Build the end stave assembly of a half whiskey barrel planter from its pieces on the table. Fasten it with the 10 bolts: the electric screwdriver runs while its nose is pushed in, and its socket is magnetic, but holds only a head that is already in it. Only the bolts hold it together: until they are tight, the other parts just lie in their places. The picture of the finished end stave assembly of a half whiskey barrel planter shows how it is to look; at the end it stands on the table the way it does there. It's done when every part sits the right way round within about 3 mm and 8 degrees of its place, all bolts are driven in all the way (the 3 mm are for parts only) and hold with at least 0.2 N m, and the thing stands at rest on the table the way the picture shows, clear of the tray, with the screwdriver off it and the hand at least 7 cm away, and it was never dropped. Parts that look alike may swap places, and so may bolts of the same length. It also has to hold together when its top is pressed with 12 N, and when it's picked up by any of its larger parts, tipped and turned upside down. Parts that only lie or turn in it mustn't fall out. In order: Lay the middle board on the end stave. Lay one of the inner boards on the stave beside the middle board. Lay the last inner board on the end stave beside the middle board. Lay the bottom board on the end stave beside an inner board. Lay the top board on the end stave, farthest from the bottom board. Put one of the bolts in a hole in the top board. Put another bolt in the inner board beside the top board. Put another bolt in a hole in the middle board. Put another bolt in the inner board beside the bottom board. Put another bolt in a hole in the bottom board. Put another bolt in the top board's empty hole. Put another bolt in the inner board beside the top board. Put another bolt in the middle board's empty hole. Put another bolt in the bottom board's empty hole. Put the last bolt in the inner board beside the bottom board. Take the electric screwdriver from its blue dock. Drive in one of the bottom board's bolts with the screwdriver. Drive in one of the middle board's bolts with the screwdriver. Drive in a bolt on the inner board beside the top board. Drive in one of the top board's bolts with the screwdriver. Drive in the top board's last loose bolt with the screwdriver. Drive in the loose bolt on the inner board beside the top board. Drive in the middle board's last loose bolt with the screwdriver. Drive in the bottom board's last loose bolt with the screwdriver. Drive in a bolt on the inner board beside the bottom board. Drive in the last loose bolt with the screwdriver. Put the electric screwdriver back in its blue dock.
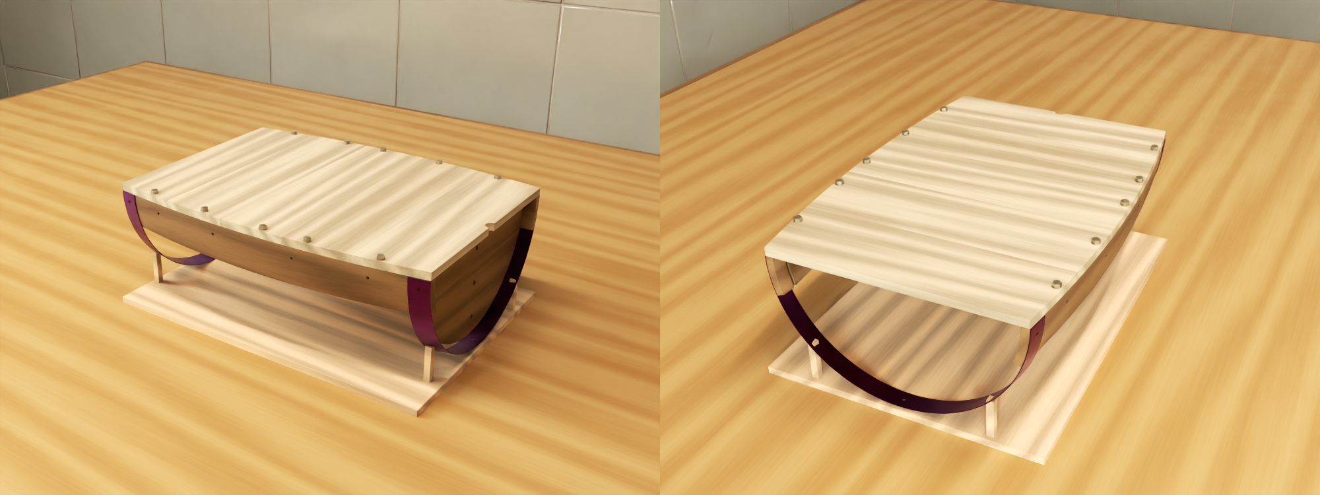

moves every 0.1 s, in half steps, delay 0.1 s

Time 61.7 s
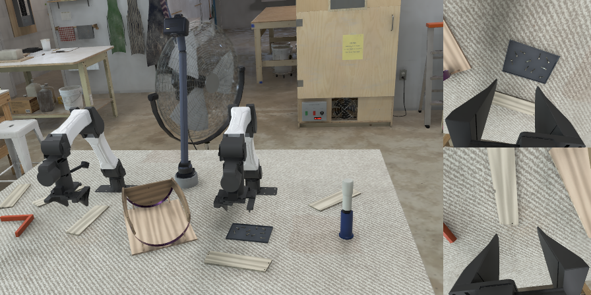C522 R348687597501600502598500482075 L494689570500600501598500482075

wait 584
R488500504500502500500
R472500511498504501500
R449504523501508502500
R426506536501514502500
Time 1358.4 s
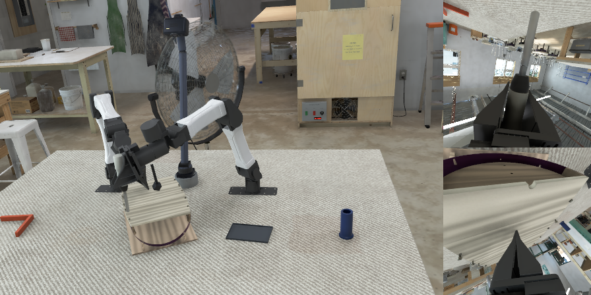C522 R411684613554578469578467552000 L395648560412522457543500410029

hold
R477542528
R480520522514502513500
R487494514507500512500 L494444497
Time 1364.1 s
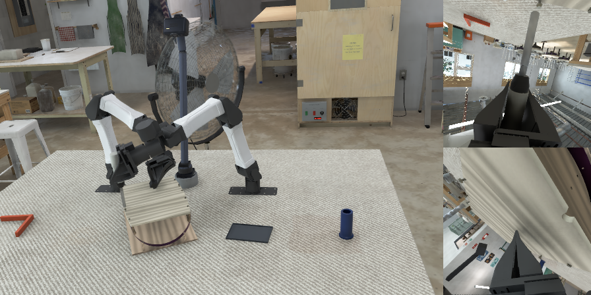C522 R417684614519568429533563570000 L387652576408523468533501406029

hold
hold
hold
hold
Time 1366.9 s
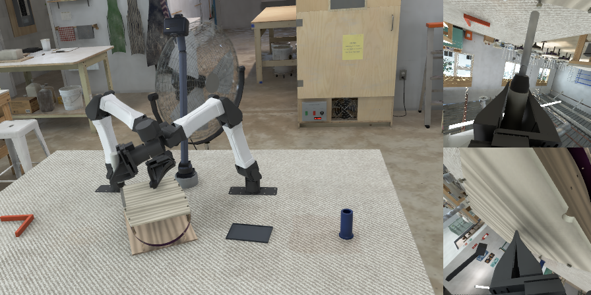C522 R417684614519568429533563570000 L387652576408523468533501406029

hold
hold
hold
hold
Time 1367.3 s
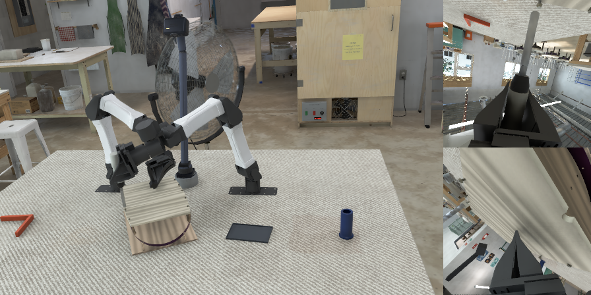C522 R417684614519568429533563570000 L387652576408523468533501406029

hold
hold
hold
hold
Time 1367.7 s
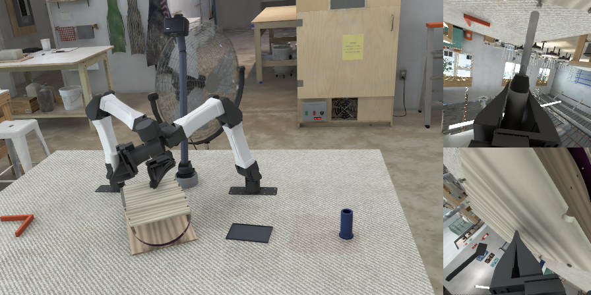C522 R417684614519568429533563570000 L387652576408523468533501406029

hold
hold
hold
hold
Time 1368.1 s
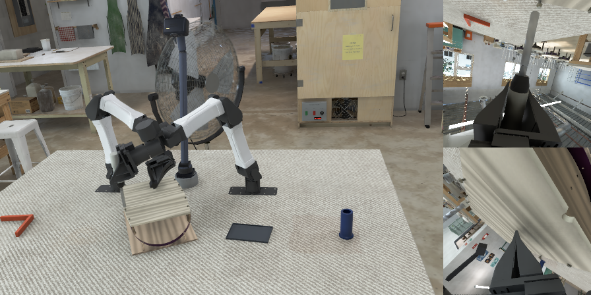C522 R417684614519568429533563570000 L387652576408523468533501406029

hold
hold
hold
hold
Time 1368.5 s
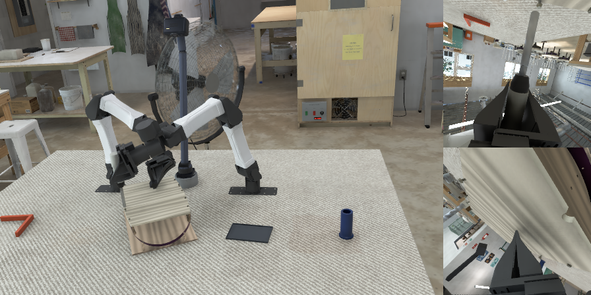C522 R417684614519568429533563570000 L387652576408523468533501406029

hold
hold
hold
hold
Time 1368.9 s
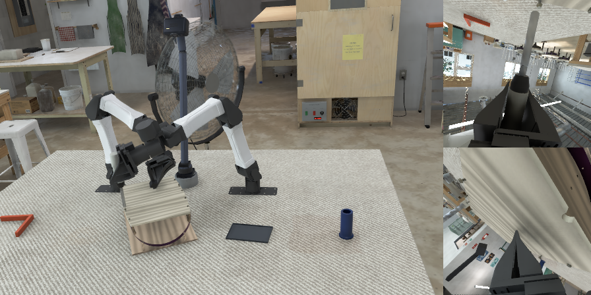C522 R417684614519568429533563570000 L387652576408523468533501406029

hold
hold
hold
hold
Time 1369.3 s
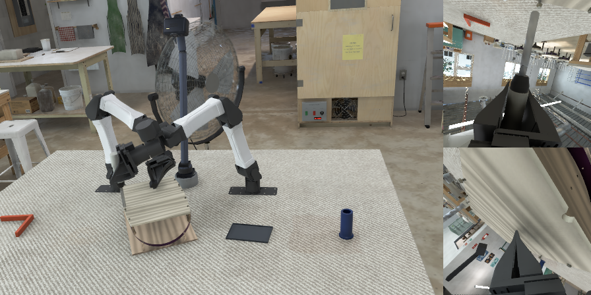C522 R417684614519568429533563570000 L387652576408523468533501406029

hold
hold
hold
hold
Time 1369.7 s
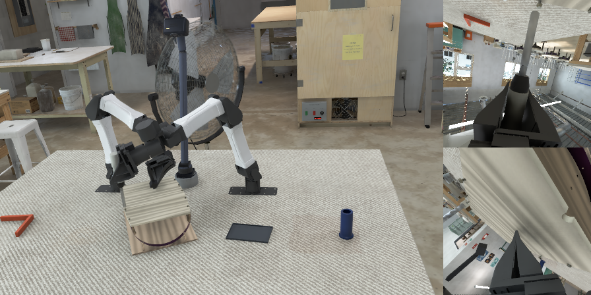C522 R417684614519568429533563570000 L387652576408523468533501406029

hold
hold
hold
hold
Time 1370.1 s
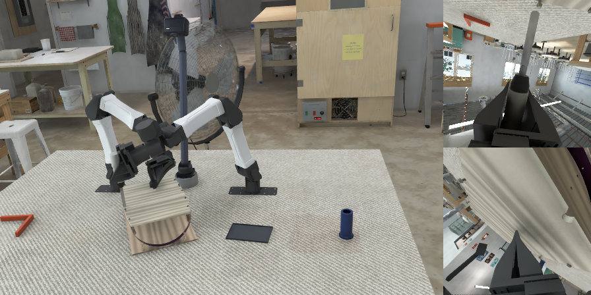C522 R417684614519568429533563570000 L387652576408523468533501406029

hold
hold
hold
hold
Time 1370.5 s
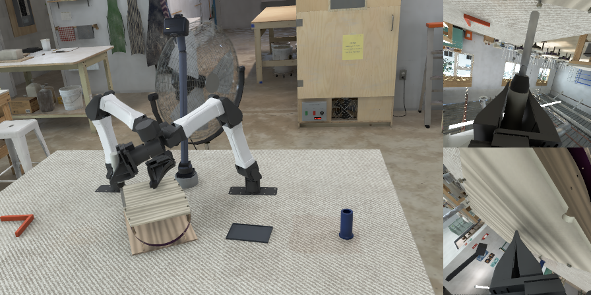C522 R417684614519568429533563570000 L387652576408523468533501406029

hold
hold
hold
hold
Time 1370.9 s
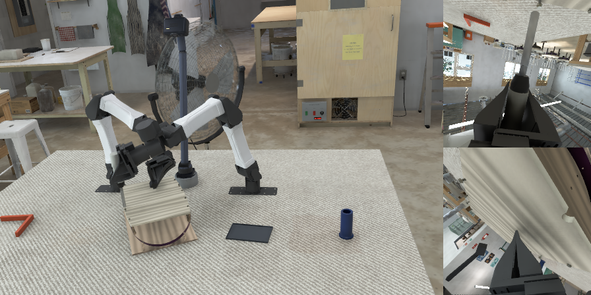C522 R417684614519568429533563570000 L387652576408523468533501406029

hold
hold
hold
hold
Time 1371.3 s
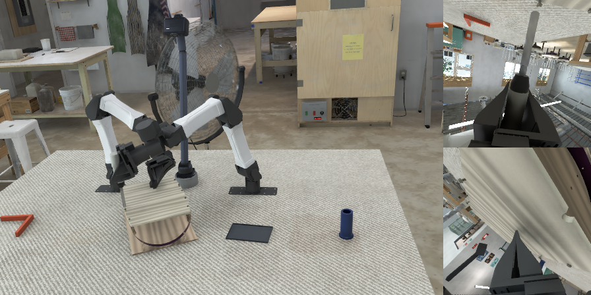C522 R417684614519568429533563570000 L387652576408523468533501406029

hold
hold
hold
hold
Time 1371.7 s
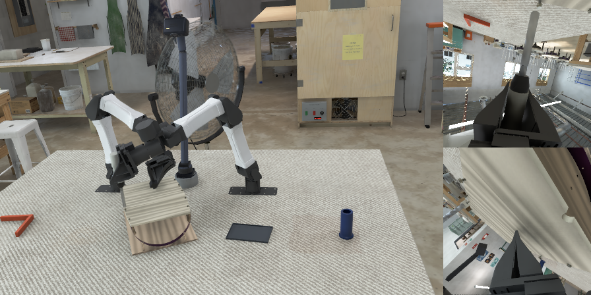C522 R417684614519568429533563570000 L387652576408523468533501406029

hold
hold
hold
hold
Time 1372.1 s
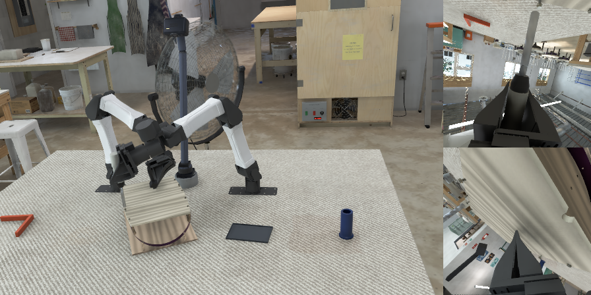C522 R417684614519568429533563570000 L387652576408523468533501406029

hold
hold
hold
hold
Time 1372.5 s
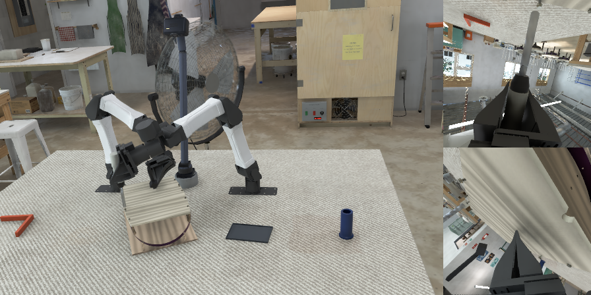C522 R417684614519568429533563570000 L387652576408523468533501406029

hold
hold
hold
hold
hold
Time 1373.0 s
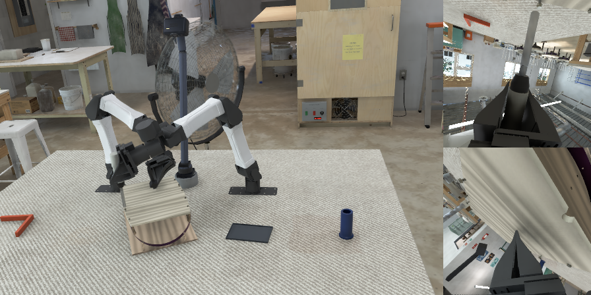C522 R417684614519568429533563570000 L387652576408523468533501406029

hold
hold
hold
hold
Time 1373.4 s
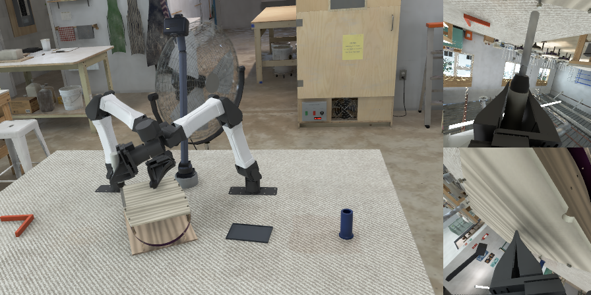C522 R417684614519568429533563570000 L387652576408523468533501406029

hold
hold
hold
hold
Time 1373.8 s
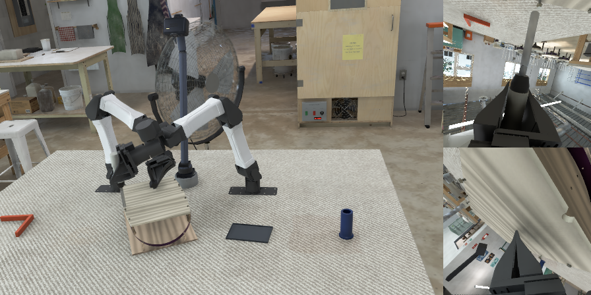C522 R417684614519568429533563570000 L387652576408523468533501406029

hold
hold
hold
hold
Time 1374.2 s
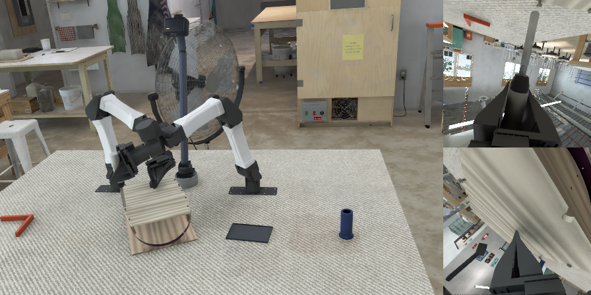C522 R417684614519568429533563570000 L387652576408523468533501406029

hold
hold
hold
hold
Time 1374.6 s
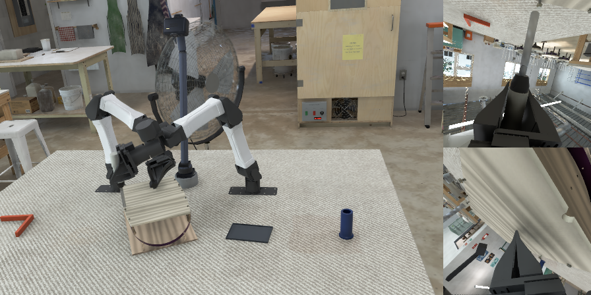C522 R417684614519568429533563570000 L387652576408523468533501406029

L497436495
L501440490
L501444493
L498446492
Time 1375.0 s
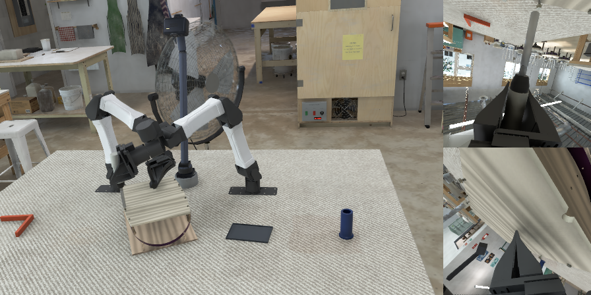C522 R417684614519568429533563570000 L388652575408523468533501406029

L497448495488500516500
L497448495490500515500
L499454494491500514500
L498460496492500511500
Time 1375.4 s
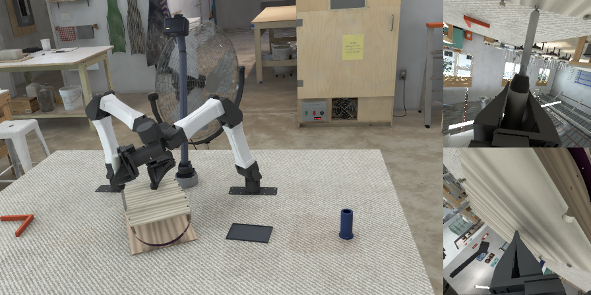C522 R417684614519568429533563570000 L388654575408523468533501406029

L499468498493500508500
L502478499494500506500
L499482498496500505500
L495482496
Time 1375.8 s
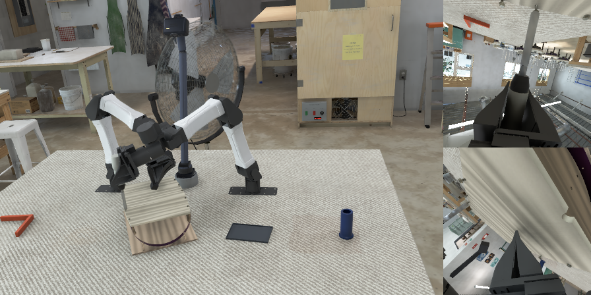C522 R417684614519568429533563570000 L388654575408523468533501406029

L491484496
L489484497
hold
hold
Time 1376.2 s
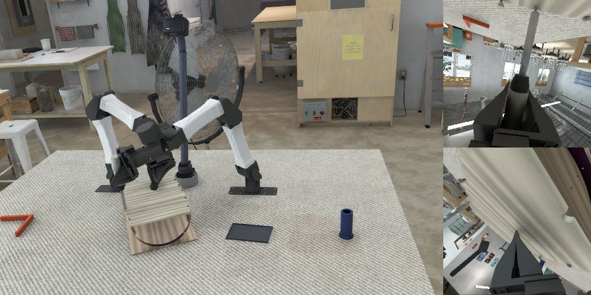C522 R417684614519568429533563570000 L387654576408524468533501406029

L494478497496500505500
hold
L492478498
hold
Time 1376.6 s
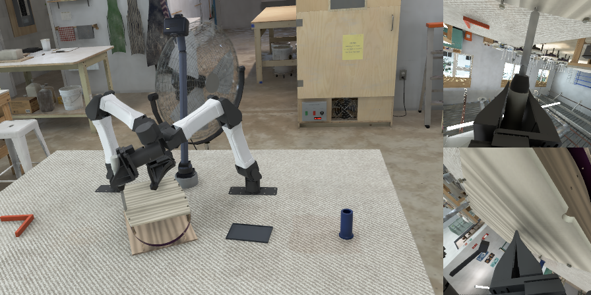C522 R417684614519568429533563570000 L387655575408525468533502406029

L494478497
hold
hold
hold
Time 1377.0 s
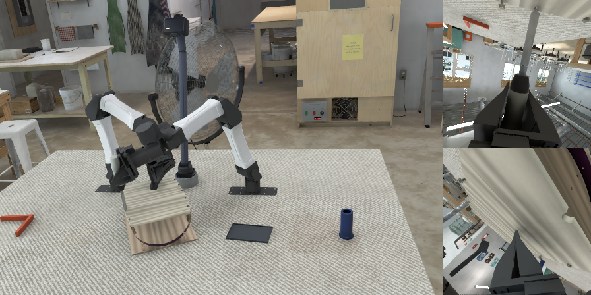C522 R417684614519568429533563570000 L387655575408525468533501406029

hold
hold
hold
hold
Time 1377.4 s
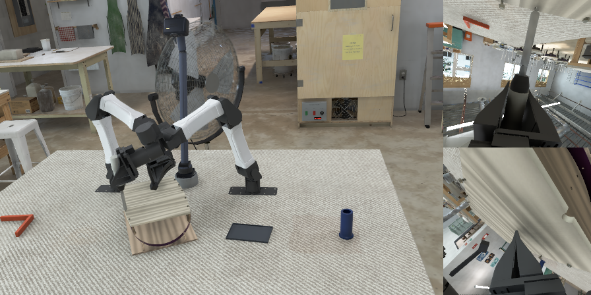C522 R417684614519568429533563570000 L387655575408525468533501406029

hold
hold
hold
hold
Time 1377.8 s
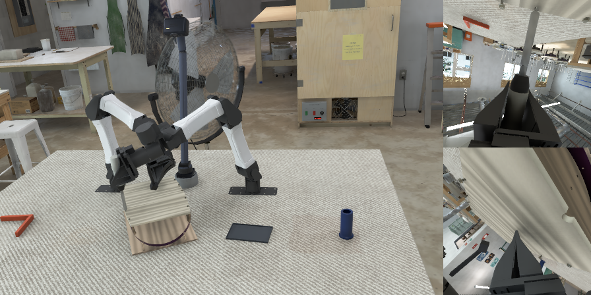C522 R417684614519568429533563570000 L387655575408525468533501406029

hold
hold
hold
hold
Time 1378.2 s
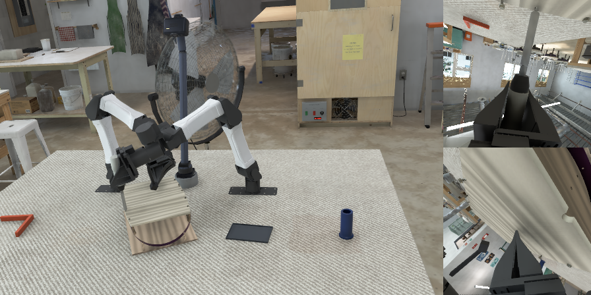C522 R417684614519568429533563570000 L387655575408525468533501406029

hold
hold
hold
hold
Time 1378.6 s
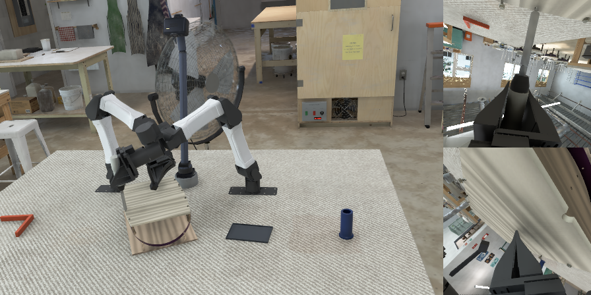C522 R417684614519568429533563570000 L387655575408525468533501406029

hold
hold
hold
hold
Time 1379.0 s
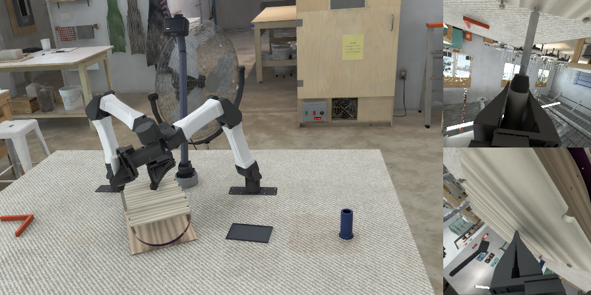C522 R417684614519568429533563570000 L387655575408525468533501406029

hold
hold
hold
hold
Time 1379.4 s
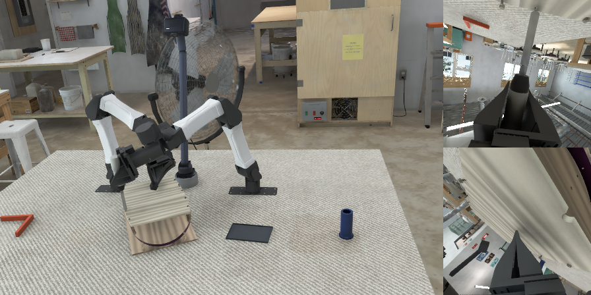C522 R417684614519568429533563570000 L387655575408525468533501406029

hold
hold
hold
hold
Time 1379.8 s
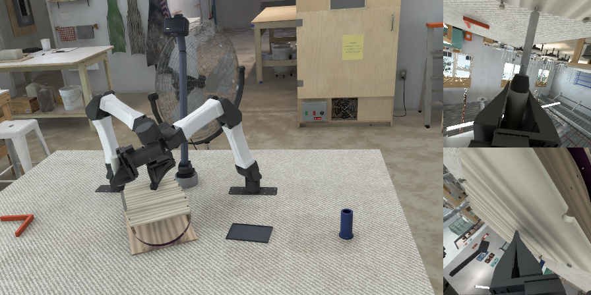C522 R417684614519568429533563570000 L387655575408525468533501406029

hold
hold
hold
hold
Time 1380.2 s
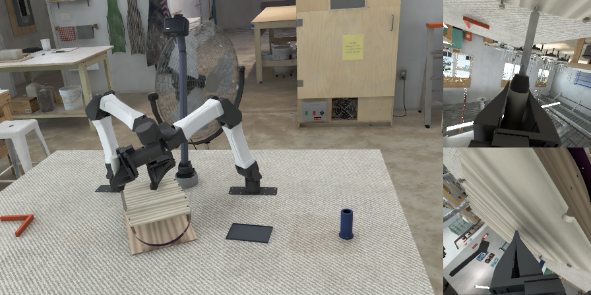C522 R417684614519568429533563570000 L387655575408525468533501406029

hold
hold
hold
hold
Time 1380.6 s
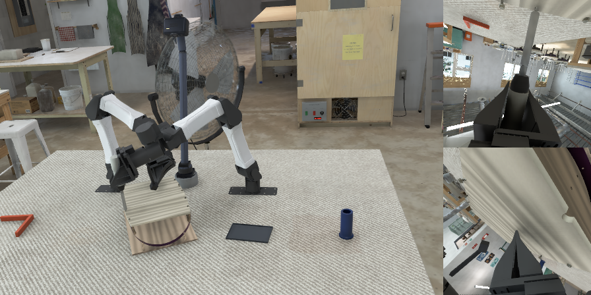C522 R417684614519568429533563570000 L387655575408525468533501406029

hold
hold
hold
hold
hold
